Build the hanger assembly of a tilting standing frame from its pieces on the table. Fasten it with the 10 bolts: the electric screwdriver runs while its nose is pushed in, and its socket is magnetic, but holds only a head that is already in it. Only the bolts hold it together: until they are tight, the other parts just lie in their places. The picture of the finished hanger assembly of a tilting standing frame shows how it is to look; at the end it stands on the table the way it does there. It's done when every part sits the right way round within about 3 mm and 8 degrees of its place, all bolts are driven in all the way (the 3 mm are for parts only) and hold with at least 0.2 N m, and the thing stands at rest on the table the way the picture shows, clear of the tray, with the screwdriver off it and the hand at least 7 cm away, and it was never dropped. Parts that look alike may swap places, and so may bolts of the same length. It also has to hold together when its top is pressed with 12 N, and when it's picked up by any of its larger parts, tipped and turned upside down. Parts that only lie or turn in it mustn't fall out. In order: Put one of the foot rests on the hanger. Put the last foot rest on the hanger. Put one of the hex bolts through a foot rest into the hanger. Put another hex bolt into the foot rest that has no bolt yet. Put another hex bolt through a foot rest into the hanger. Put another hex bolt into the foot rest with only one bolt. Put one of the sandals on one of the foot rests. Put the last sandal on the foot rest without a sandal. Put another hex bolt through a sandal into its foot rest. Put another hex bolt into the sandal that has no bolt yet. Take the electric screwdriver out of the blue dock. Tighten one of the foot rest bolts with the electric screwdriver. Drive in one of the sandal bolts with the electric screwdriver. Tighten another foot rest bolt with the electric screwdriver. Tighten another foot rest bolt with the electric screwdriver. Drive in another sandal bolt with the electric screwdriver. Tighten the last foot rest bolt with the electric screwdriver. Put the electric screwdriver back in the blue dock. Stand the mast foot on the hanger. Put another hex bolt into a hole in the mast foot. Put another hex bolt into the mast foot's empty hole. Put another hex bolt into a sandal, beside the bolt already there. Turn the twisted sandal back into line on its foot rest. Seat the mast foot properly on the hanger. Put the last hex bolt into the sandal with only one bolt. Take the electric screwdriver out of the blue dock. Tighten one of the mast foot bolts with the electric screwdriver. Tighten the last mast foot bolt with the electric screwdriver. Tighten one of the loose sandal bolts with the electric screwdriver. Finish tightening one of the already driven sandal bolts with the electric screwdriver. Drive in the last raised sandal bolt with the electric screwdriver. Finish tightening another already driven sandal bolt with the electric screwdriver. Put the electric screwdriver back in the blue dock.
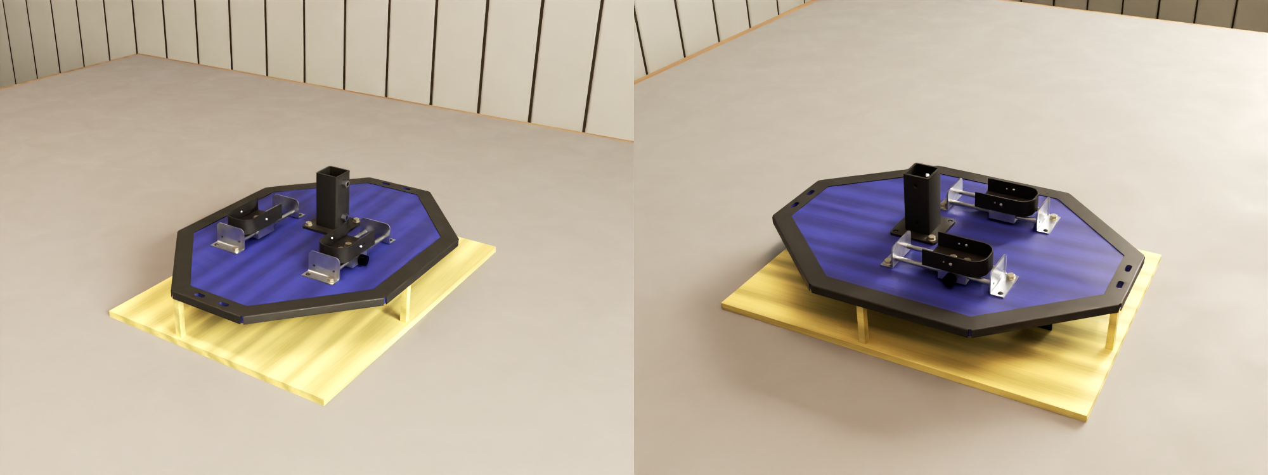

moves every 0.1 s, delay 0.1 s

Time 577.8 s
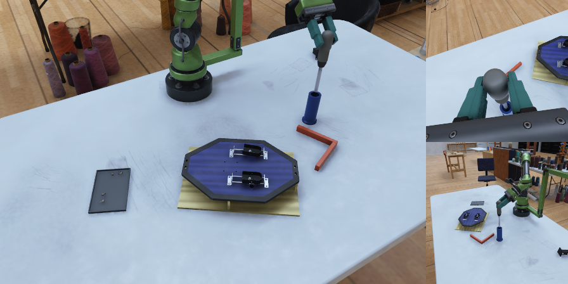C543 R575625481528558424406501467034e487563527

R501530501
R500527500
R499523500
R499519499
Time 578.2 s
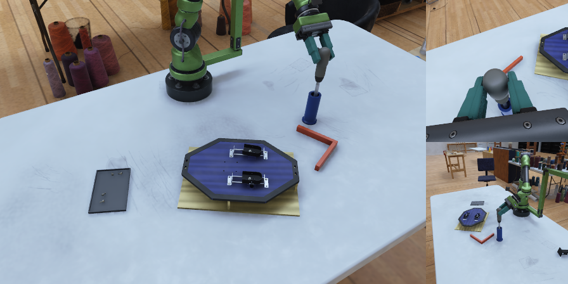C543 R575638481528558423406501467034e493564526

R500517499
R501516500
R500511501
hold
